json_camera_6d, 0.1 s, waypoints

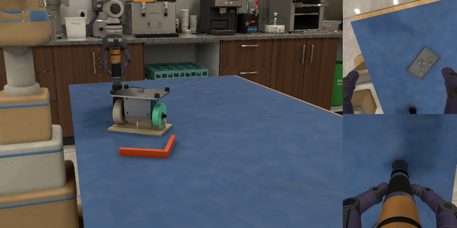R -213 -164 1436, 1 96 27, -99 5 -16, 30, tips 0 -24 146, 0 23 146. L -319 -388 1768, 1 96 28, 99 -4 10, 126, tips 0 75 146, 0 -74 147. Base. Camera 1139, 0 -96 -27
{"right": {"position": [-0.213, -0.164, 1.436], "rotation": [0.164, 0.268, -0.949, -0.986, 0.053, -0.156], "gripper": 0.030, "thumb": [0.000, -0.024, 0.146], "index": [0.000, 0.023, 0.146]}, "left": {"position": [-0.319, -0.388, 1.768], "rotation": [-0.110, -0.273, 0.956, 0.994, -0.040, 0.103], "gripper": 0.126, "thumb": [0.000, 0.075, 0.146], "index": [0.000, -0.074, 0.147]}, "base": [0.000, 0.000, 0.000]}

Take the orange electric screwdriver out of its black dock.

{"right": {"position": [-0.213, -0.195, 1.426], "rotation": [0.163, 0.268, -0.950, -0.987, 0.049, -0.155], "gripper": 0.015, "thumb": [0.000, 0.002, 0.135], "index": [0.000, -0.011, 0.130]}, "left": {"position": [-0.282, -0.345, 1.765], "rotation": [-0.112, -0.277, 0.954, 0.994, -0.042, 0.105], "gripper": 0.126, "thumb": [0.000, 0.075, 0.146], "index": [0.000, -0.074, 0.146]}, "base": [0.000, 0.001, 0.000]}
